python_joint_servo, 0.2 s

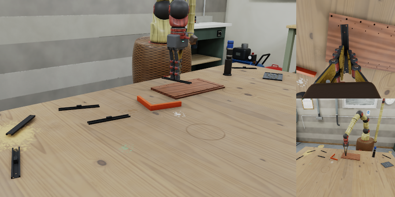R joints 7 17 37 86 1 40 133, 602 -68 79, 0 1 -100, -63 78 1, 7. Torso joints 165. Base. Camera 1807 -414 389, -93 17 -32, 18 98 2
arm.servo_j([0.123, 0.305, 0.640, 1.493, 0.010, 0.704, 2.323])
arm.gripper.move(0.007)
torso.move(0.165)
base.move(0.000, 0.000, 0.000)

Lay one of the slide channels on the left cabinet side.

arm.servo_j([0.167, 0.333, 0.642, 1.472, -0.005, 0.690, 2.467])
arm.gripper.move(0.005)
